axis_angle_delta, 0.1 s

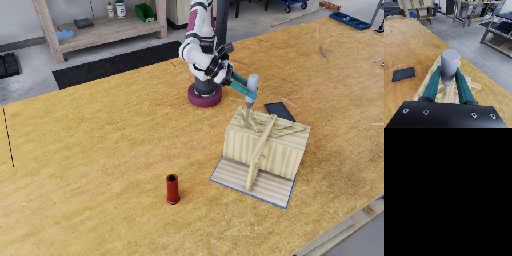R 421 -88 321, 57 66 -49, 75 -66 -1, 33. Camera 1007 -669 880, -64 38 -67, 50 86 1

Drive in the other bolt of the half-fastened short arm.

position: 0.0 0.0 -0.3; rotation: -0.82 0.57 0.10 0.3; gripper: 0.0
